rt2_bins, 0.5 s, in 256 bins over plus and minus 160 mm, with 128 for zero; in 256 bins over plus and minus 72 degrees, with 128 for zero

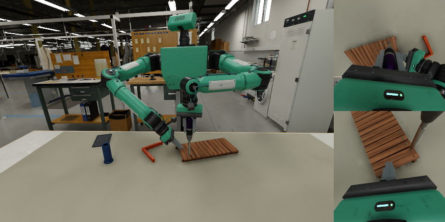R 558 23 37, -7 67 -74, 99 11 1, 0. L 623 76 173, 1 0 -100, -6 -100 0, 29. Base. Camera 1316 118 515, -92 -20 -33, -19 98 -4

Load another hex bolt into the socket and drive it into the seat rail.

0 128 128 128 128 128 128 247 128 129 125 128 128 128 254 128 128 128
